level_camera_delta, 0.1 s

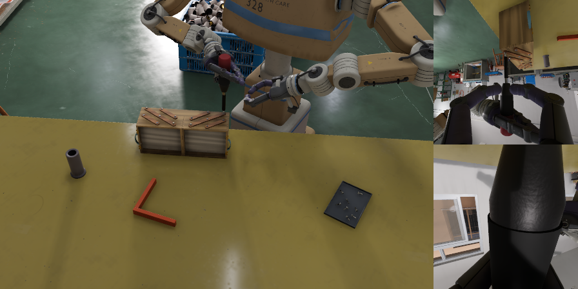R 46 715 983, 28 -2 -96, 96 -2 28, 0, tips 0 24 143, 0 31 158. L 101 794 1025, -79 50 36, -41 0 -91, 12, tips 0 14 130, 0 -14 131. Base. Camera 1781, 1 70 71, 100 -1 0

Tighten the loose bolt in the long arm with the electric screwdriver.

R500503501501500500500t506536463i494438478 L500500500t500500500i500501500 B500500500
